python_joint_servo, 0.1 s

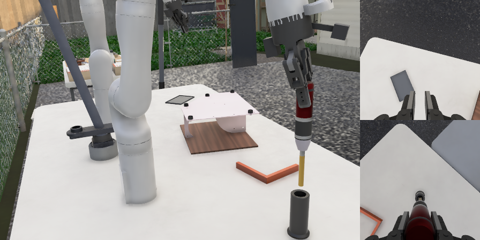R joints 8 10 65 100 -12 63 13, 352 -637 323, 16 -17 -97, -73 -69 0, 32. L joints 11 -2 27 100 1 57 0, 479 450 381, 40 11 -91, 27 -96 0, 14. Camera -79 -1207 510, 28 91 -32, 95 -31 -6
right.servo_j([0.141, 0.171, 1.132, 1.743, -0.217, 1.100, 0.232])
right.gripper.move(0.032)
left.servo_j([0.198, -0.027, 0.473, 1.739, 0.012, 0.992, 0.003])
left.gripper.move(0.014)

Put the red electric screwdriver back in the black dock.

right.gripper.move(0.022)
